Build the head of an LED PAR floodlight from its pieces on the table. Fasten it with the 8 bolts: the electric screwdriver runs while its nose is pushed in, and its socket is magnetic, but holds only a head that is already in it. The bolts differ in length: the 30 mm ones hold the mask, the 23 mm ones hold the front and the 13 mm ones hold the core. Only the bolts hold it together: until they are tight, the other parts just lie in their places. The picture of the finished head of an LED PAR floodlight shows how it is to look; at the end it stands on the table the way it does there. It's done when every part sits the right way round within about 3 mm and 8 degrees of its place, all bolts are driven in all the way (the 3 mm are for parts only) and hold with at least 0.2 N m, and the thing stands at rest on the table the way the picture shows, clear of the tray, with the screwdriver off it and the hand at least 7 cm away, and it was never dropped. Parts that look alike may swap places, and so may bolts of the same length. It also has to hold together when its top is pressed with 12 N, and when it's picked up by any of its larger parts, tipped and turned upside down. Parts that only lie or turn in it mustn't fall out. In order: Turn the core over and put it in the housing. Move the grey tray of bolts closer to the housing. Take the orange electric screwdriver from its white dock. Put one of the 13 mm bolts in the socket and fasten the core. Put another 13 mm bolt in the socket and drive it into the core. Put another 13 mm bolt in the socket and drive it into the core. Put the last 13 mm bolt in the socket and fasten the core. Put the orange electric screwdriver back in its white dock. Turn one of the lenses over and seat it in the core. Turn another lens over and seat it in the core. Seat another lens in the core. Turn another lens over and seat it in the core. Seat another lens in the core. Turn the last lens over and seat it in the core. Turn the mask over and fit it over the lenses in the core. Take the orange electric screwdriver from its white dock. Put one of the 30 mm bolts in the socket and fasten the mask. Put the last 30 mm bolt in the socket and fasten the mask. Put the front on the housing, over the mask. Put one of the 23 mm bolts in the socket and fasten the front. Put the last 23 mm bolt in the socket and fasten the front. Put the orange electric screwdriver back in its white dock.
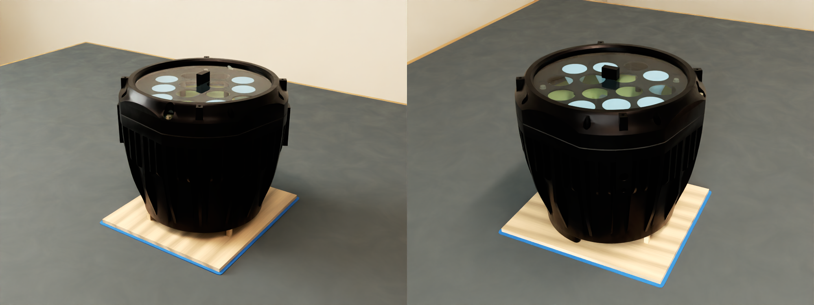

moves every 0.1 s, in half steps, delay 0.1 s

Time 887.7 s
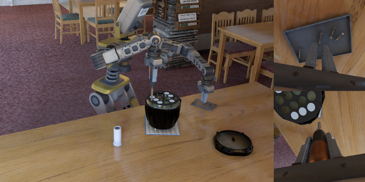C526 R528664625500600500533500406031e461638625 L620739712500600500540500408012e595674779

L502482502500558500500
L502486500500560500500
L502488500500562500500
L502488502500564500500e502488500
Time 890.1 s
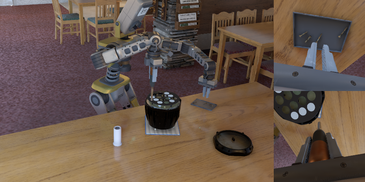C526 R528664625500600500533500406031e461637625 L622732714500600500427500568013e596669781

L502522500500530500500
L500520500500520500500e501502496
L500518500
L502512500
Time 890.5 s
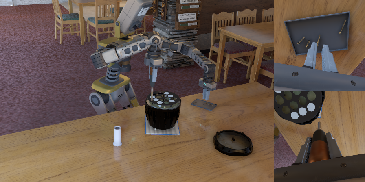C526 R528664625500600500533500406031e461638625 L622738714499600500445499584013e596671780

hold
hold
hold
hold
hold
L500500500
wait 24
L500504500
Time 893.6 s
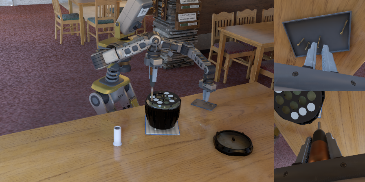C526 R528664625500600500533500406031e461638625 L623739714499600500445500583013e596672780

L500508498500500500496
L498514498
L498520498
L500522498
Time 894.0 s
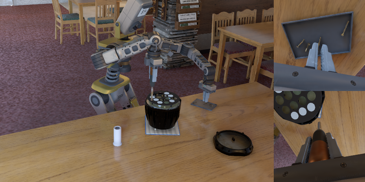C526 R528664625500600500533500406031e461638625 L622741714499600500445500583008e595672779

L502518498
L500514498
L500512498
L500510500
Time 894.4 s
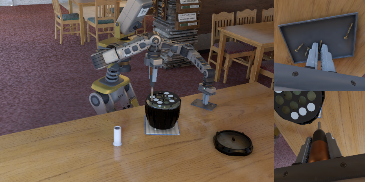C526 R528664625500600500533500406031e461638625 L623745713499600500445500584008e595674778

hold
L500504502
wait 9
L500504502500500500492
hold
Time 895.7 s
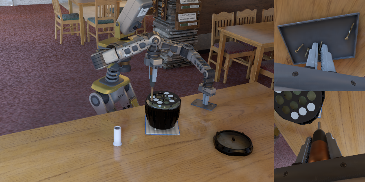C526 R528664625500600500533500406031e461638625 L623745713500600500445500584008e595675778

hold
hold
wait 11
R503496505 L500500500
R510492510500502500500e506488503 L500496500
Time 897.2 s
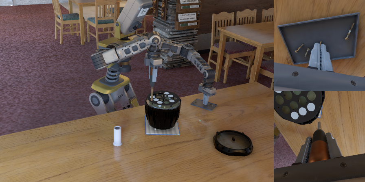C526 R528664625500600500533500406031e461638625 L623745713500600500445500584002e595675778

R519486520500506500500e515476509 L498486500500498502500
R527482529500508500500e522468514 L496474497500496502500
R539476542500512500500e533458520 L493468495499488506500
R553468553500516500500e543446529 L490466490496478509500
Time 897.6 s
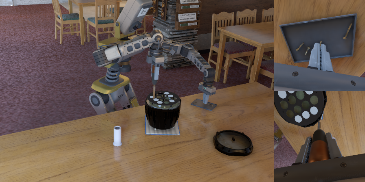C526 R532661630500600500529500404031e466631628 L622742713499600500443499582002e595673778

R562466560500518500500e555446535 L485468485495468513500
R567470564500518500500 L477470479494458519500
R567474564500520498500 L472474474494450523500
R567476565500520498500e565472545 L470478474495444526500
